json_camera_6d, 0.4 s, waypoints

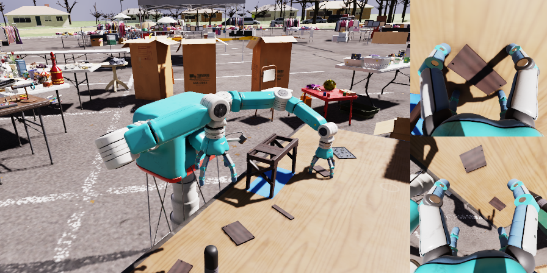R 31 113 895, 2 92 38, -58 32 -75, 124, tips 0 -69 123, 69 0 123, 0 69 123, -69 0 123. L 588 167 1434, 2 93 38, 95 -14 28, 120, tips 0 67 123, 67 0 123, 0 -67 123, -67 0 123. Base. Camera 722, -2 -93 -38
{"right": {"position": [0.031, 0.113, 0.895], "rotation": [0.814, 0.209, -0.542, -0.581, 0.322, -0.747], "gripper": 0.124, "thumb": [0.000, -0.069, 0.123], "index": [0.069, 0.000, 0.123], "middle": [0.000, 0.069, 0.123], "ring": [-0.069, 0.000, 0.123]}, "left": {"position": [0.588, 0.167, 1.434], "rotation": [-0.317, -0.352, 0.881, 0.948, -0.141, 0.284], "gripper": 0.120, "thumb": [0.000, 0.067, 0.123], "index": [0.067, 0.000, 0.123], "middle": [0.000, -0.067, 0.123], "ring": [-0.067, 0.000, 0.123]}, "base": [0.000, 0.000, 0.000]}

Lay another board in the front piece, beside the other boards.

{"right": {"position": [0.031, 0.112, 0.895], "rotation": [0.814, 0.210, -0.542, -0.581, 0.322, -0.748], "gripper": 0.124, "thumb": [0.000, -0.069, 0.123], "index": [0.069, 0.000, 0.123], "middle": [0.000, 0.069, 0.123], "ring": [-0.069, 0.000, 0.123]}, "left": {"position": [0.588, 0.164, 1.432], "rotation": [-0.317, -0.352, 0.881, 0.948, -0.141, 0.285], "gripper": 0.091, "thumb": [0.000, 0.055, 0.123], "index": [0.050, 0.000, 0.123], "middle": [0.000, -0.049, 0.123], "ring": [-0.049, 0.000, 0.123]}, "base": [0.000, 0.000, 0.000]}
